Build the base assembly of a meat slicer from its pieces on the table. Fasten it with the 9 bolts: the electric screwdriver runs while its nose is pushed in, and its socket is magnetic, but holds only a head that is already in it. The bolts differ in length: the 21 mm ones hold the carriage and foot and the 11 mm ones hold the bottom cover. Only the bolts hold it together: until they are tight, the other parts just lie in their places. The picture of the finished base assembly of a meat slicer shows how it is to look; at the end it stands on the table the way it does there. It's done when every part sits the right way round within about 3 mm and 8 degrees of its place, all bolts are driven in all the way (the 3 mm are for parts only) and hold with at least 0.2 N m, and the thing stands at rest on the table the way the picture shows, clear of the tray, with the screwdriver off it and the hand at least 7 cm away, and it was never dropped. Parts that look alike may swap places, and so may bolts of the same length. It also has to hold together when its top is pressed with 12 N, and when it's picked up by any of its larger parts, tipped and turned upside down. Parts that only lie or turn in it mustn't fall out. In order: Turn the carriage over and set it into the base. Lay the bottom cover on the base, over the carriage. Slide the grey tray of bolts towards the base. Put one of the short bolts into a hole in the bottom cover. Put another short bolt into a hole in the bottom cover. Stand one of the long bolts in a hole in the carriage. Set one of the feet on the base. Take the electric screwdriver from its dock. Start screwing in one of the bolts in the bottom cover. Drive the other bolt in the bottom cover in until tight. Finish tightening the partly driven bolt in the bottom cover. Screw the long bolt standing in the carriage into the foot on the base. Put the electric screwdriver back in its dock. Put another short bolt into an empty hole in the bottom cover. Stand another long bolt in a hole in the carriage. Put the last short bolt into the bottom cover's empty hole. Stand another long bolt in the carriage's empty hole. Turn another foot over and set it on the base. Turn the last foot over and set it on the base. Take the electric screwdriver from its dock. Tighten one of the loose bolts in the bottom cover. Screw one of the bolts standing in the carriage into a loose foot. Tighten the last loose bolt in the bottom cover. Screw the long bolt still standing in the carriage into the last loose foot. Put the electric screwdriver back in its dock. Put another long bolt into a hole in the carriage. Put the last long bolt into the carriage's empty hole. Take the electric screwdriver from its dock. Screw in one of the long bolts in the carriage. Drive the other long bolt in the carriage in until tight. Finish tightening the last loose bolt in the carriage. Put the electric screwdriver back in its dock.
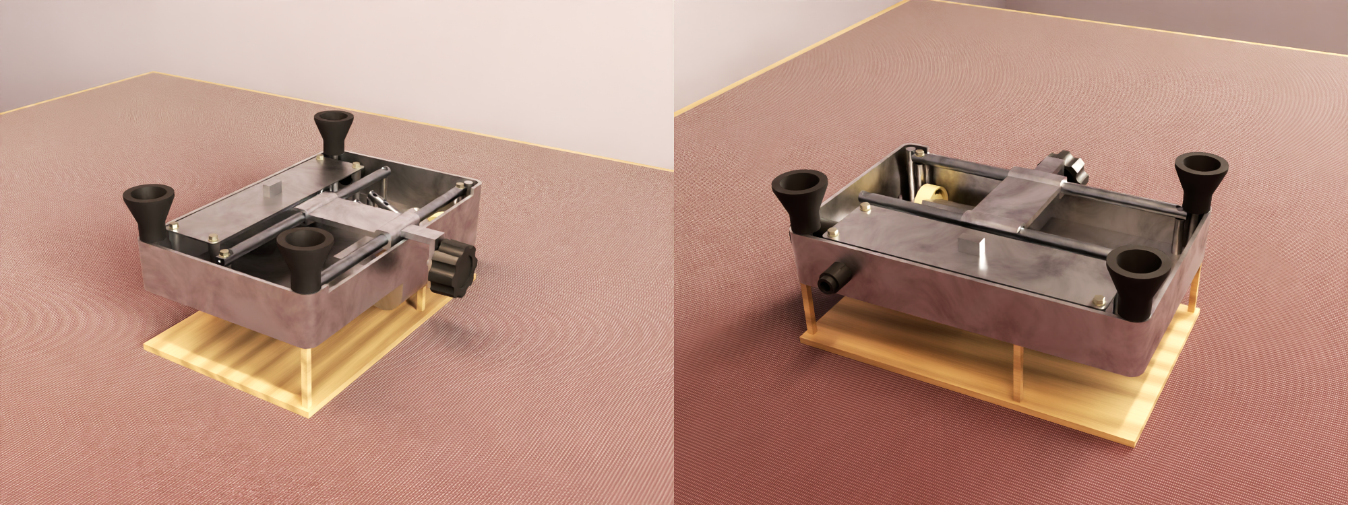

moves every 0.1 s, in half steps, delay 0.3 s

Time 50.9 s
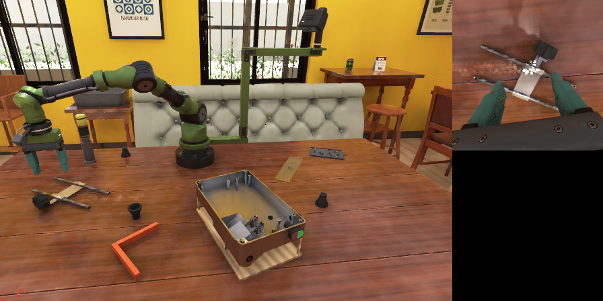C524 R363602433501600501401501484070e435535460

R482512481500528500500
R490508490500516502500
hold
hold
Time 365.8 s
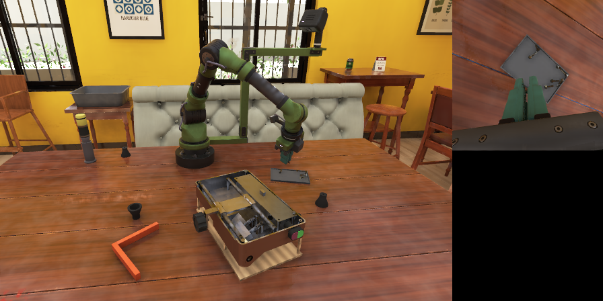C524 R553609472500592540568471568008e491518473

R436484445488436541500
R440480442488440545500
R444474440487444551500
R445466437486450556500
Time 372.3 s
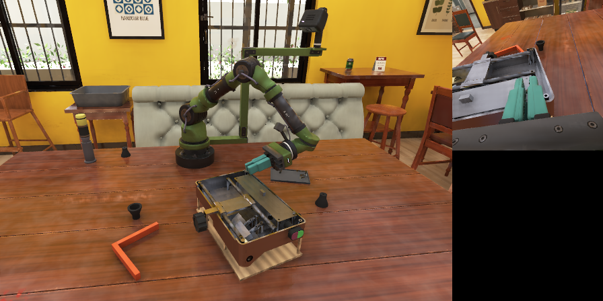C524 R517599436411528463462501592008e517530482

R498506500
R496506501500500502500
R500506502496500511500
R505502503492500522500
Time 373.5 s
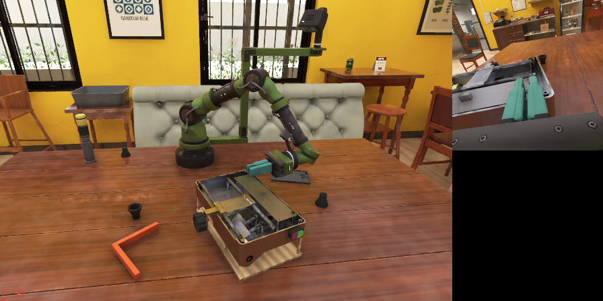C524 R518600436408508462462501592008e526538485

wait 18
R500500500500500502500
R502500502
R502502502499500504500
hold
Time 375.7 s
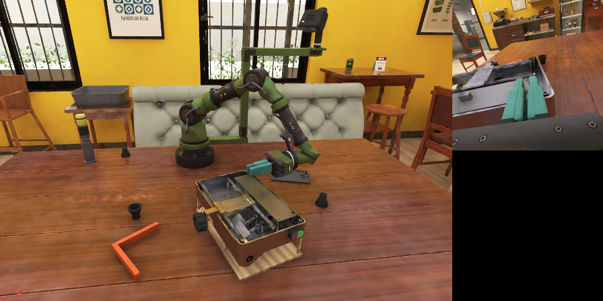C524 R518600436408508462462501592008e526538485

R502504500
R502504500
R502504502
hold
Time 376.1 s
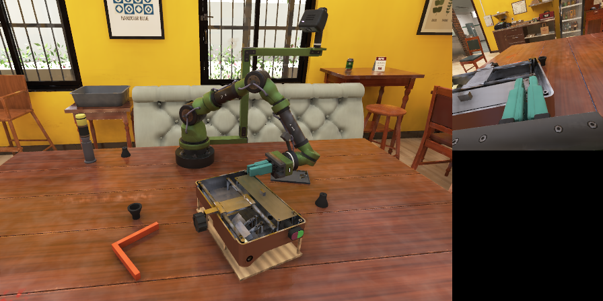C524 R518601436408506462462500592008e527540485

R501504504
hold
R499504504
R498504502
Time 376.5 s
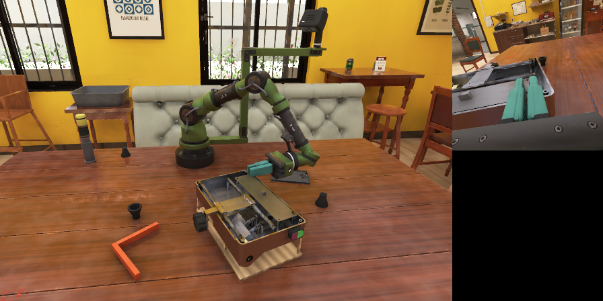C524 R518601436408505462462500593008e527540485

R498502500
hold
R500502498
hold
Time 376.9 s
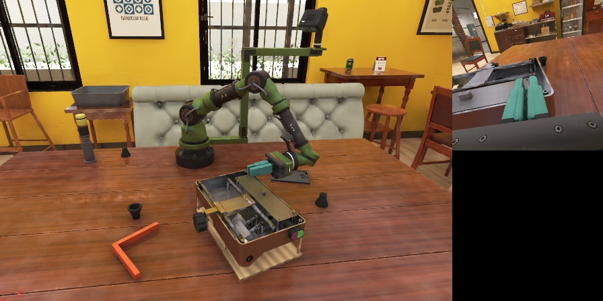C524 R518601436408505461461501592008e527540485

R502502498
R504502499
hold
R502502502
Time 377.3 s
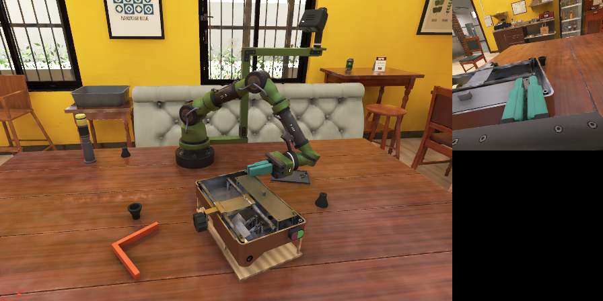C524 R518601436408505462462500593008e527540485

R500502502
hold
hold
hold
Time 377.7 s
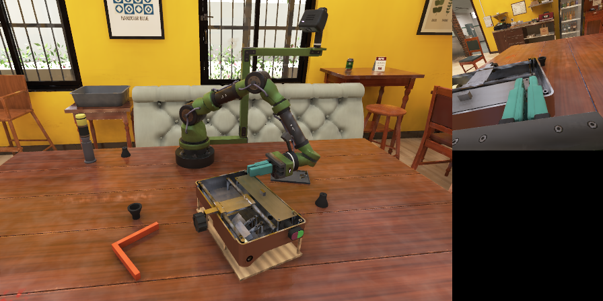C524 R518601436408505462462500593008e527540485

hold
hold
hold
hold
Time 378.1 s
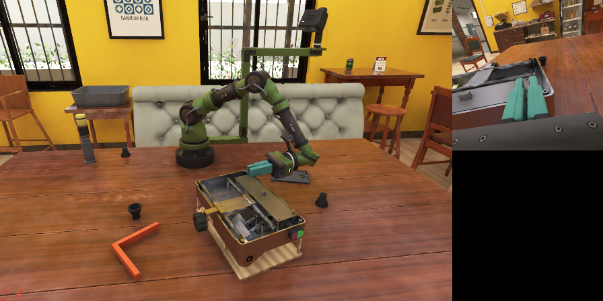C524 R518601436408505462462501592008e527540485

hold
hold
hold
hold
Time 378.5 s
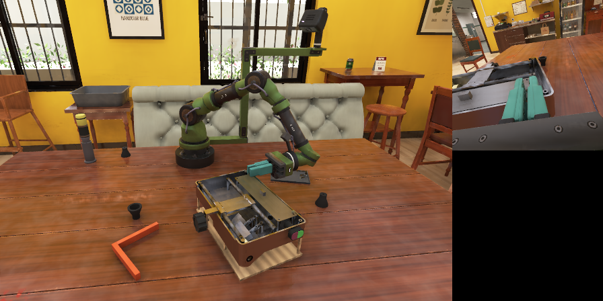C524 R518601436408505462462501592008e527540485

hold
hold
hold
hold
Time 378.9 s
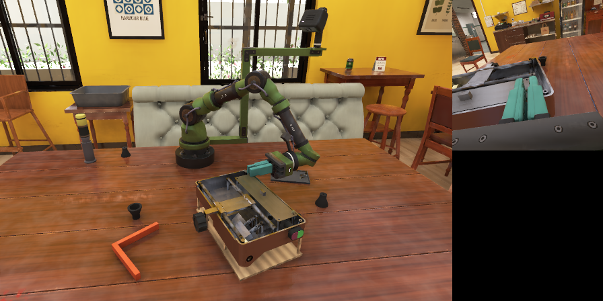C524 R518601436408505462462501592008e527540485

hold
hold
hold
hold
hold
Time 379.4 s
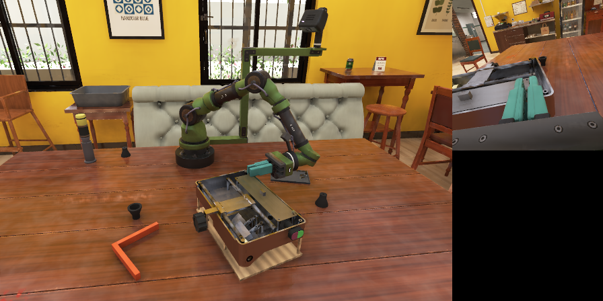C524 R518601436408505462462501592008e527540485

hold
hold
hold
hold
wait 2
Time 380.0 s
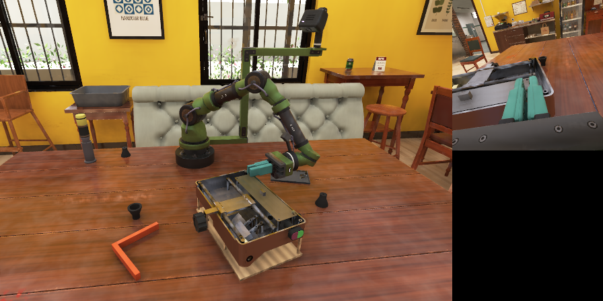C524 R518601436408505462462501592008e527540485

hold
hold
hold
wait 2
R500502500500500500514
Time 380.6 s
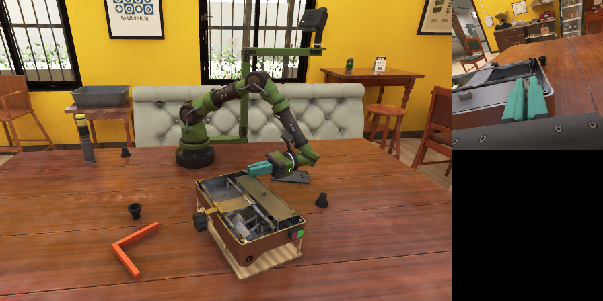C524 R518601436408505462462501592008e527540485

R500502500500500500509
hold
hold
R500502500
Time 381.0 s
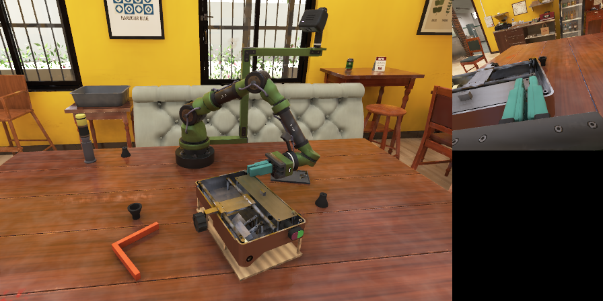C524 R518601436408505462462501592008e527540485

hold
hold
hold
hold
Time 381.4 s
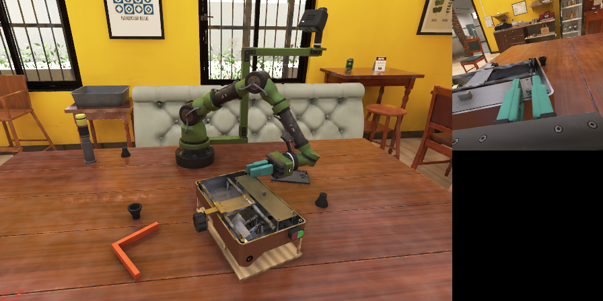C524 R518601436408505462462501592017e527540485

hold
hold
hold
hold
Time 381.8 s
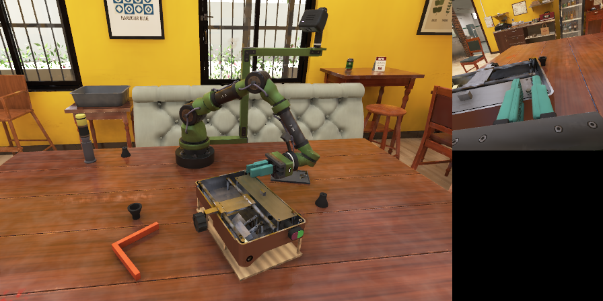C524 R518601436408505462462501592017e527540485

hold
hold
hold
hold
